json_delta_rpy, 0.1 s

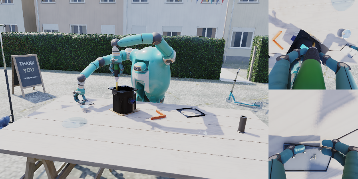R 582 -333 15, 2 -14 -99, 14 -98 14, 40, tips 0 -29 129, 12 28 131, -12 28 131. L 491 44 318, -2 2 -100, 39 -92 -3, 26, tips 0 21 144, 12 -23 146, -12 -22 146. Base. Camera 1515 1065 587, -75 -61 -26, -64 77 3

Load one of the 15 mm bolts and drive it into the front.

{"right": {"position": {"x": -1.3, "y": -0.2, "z": -0.9}, "grip": 0.32}, "left": {"position": {"x": -0.3, "y": 0.2, "z": -1.1}, "rotation": {"roll": 0.1, "pitch": -0.1, "yaw": 0.0}, "grip": 0.09}}
